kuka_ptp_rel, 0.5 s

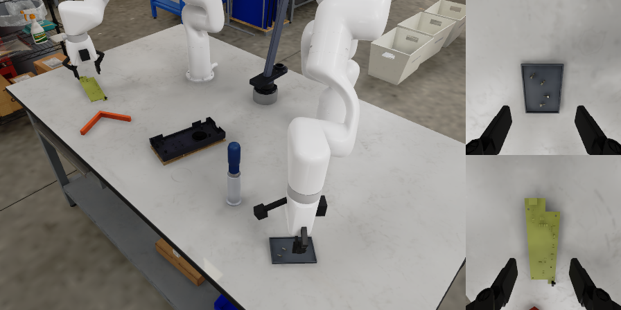R joints 14 15 -44 130 9 39 68, 458 -566 85, -2 -7 -100, -97 24 1, 76. L joints -7 17 -17 125 8 40 -74, 504 525 74, 0 0 -100, -70 -71 0, 89. Camera 1011 800 818, -54 -52 -66, -70 72 0

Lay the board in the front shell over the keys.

R: PTP_REL {A1 -1.10, A2 2.20, A3 1.50, A4 0.88, A5 2.46, A6 -3.12, A7 -1.49}
R: GRIP(78.6)
